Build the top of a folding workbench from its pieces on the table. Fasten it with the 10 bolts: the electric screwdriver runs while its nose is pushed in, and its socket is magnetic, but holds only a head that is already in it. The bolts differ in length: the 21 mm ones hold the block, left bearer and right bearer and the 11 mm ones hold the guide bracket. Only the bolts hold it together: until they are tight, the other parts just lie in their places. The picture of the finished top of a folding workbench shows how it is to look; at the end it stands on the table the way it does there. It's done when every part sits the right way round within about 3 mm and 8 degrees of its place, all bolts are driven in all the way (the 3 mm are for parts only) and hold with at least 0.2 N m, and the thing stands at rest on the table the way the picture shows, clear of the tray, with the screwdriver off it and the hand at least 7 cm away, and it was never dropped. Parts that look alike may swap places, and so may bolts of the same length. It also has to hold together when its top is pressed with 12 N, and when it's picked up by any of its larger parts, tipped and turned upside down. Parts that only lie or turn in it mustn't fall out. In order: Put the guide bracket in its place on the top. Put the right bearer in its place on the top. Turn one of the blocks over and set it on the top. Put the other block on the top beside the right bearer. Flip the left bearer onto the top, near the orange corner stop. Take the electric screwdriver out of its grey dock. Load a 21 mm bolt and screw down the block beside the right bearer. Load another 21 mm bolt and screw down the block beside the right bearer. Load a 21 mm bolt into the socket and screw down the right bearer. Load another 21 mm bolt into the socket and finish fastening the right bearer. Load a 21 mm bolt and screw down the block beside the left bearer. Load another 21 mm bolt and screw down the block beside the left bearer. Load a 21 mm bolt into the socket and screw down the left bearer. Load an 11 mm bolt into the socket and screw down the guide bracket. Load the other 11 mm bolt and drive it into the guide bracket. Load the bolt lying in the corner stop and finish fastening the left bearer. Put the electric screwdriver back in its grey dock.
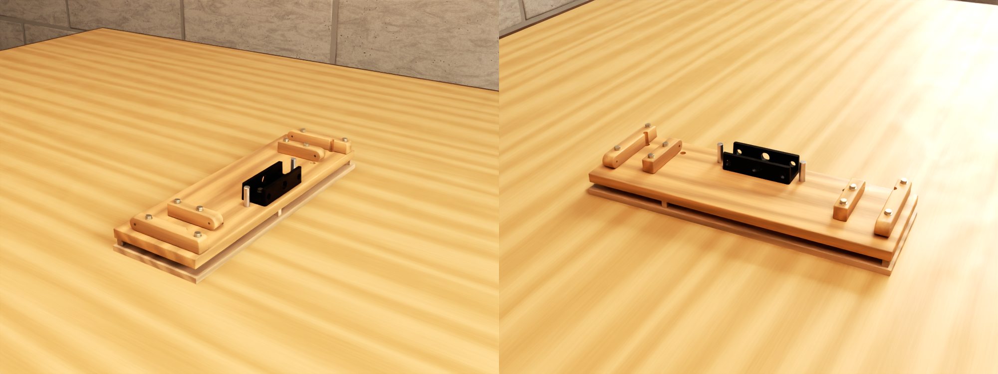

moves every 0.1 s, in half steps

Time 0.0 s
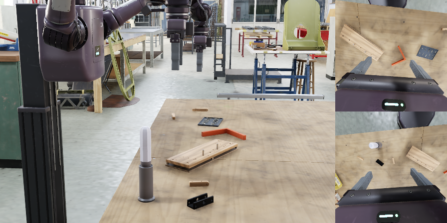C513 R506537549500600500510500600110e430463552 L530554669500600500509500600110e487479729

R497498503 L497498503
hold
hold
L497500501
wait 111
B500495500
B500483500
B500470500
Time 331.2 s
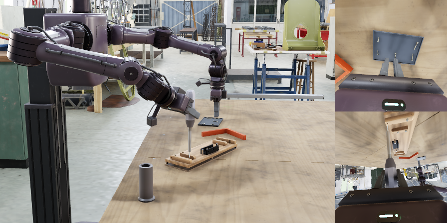C513 R520581587560553560430500571029e403522543 L556620740500600499522501598013e490529767

L504528520504488501500
L500522508
L494518505
L498504499500500500500e505498489
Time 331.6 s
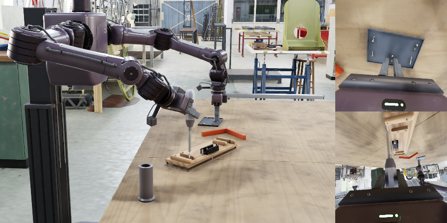C513 R520581587560553560430500571029e403522543 L556624741499600500518500598013e491530765

hold
hold
hold
hold
hold
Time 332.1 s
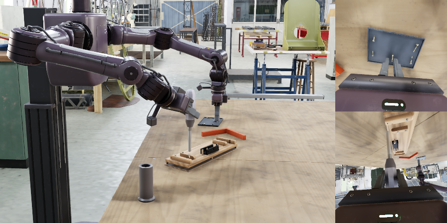C513 R520581587560553560430500571029e403522543 L557624741499600500518500598013e491529764

hold
hold
hold
hold
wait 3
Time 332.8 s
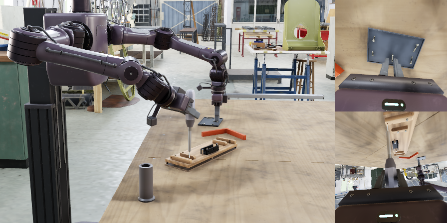C513 R520581587560553560430500571029e403522543 L557624741499600500518500598013e491529764

hold
hold
hold
hold
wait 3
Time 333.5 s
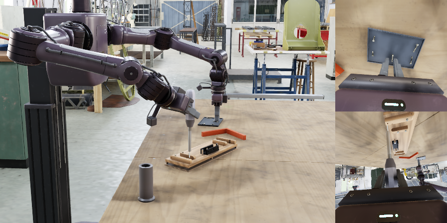C513 R520581587560553560430500571029e403522543 L557624741499600500518500598013e491529764

hold
hold
hold
hold
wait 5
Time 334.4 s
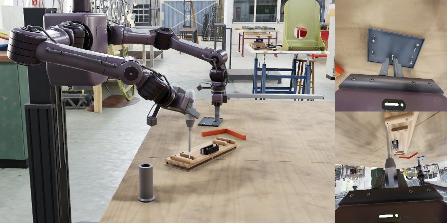C513 R520581587560553560430500571029e403522543 L557624741499600500518500598013e491529764

hold
hold
hold
hold
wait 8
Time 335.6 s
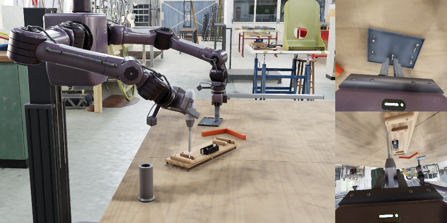C513 R520581587560553560430500571029e403522543 L557624741499600500518500598013e491529764

hold
hold
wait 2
R497498501 L497504503
R496500501 L498510506
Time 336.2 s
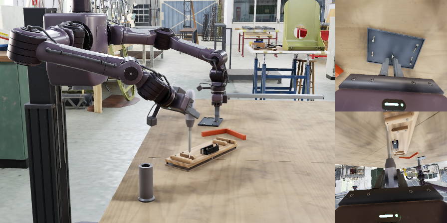C513 R520581587560553560430500571029e403522543 L557625741499600500518500598013e491530764

R496502501 L498512506
R496502501 L497510503
L497506501
R497500501
